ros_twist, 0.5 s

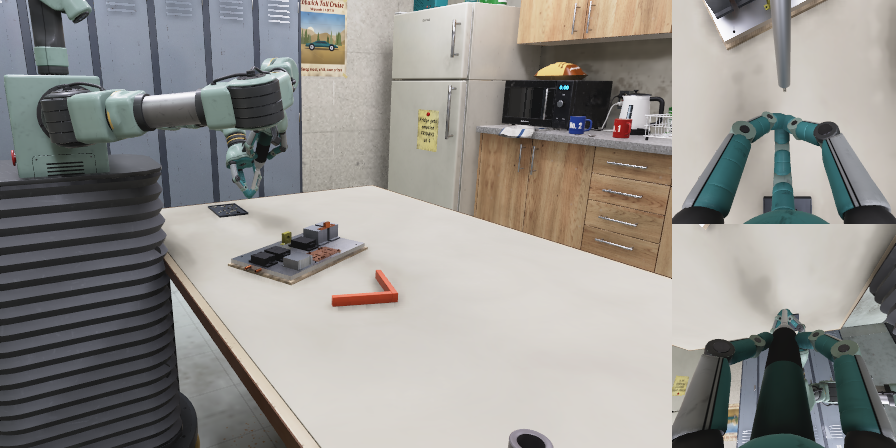R 487 -72 241, 1 58 -81, -77 53 36, 27, tips 0 -22 146, 19 12 146, -17 11 146. L 489 47 105, 0 -52 -85, -89 -39 24, 0, tips 0 4 145, 5 0 145, -4 -5 146. Base. Camera -10 -1335 421, 48 83 -27, 87 -50 1

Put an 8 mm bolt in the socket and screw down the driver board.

right_twist: {linear: {x: 0.000, y: 0.001, z: 0.000}, angular: {x: 0.00, y: 0.00, z: 0.00}}
right_gripper: {position: 0.012}
right_thumb: {thumb_x: 0.000, thumb_y: 0.000, thumb_z: 0.000}
right_index: {index_x: 0.000, index_y: 0.000, index_z: 0.000}
right_middle: {middle_x: 0.000, middle_y: 0.000, middle_z: 0.000}
left_twist: {linear: {x: -0.001, y: 0.006, z: -0.004}, angular: {x: 0.00, y: 0.00, z: 0.00}}
left_gripper: {position: 0.047}
left_thumb: {thumb_x: 0.000, thumb_y: 0.000, thumb_z: 0.000}
left_index: {index_x: 0.000, index_y: 0.000, index_z: 0.000}
left_middle: {middle_x: 0.000, middle_y: 0.000, middle_z: 0.000}
cmd_vel: {linear: {x: 0.000, y: 0.000}, angular: {z: 0.000}}
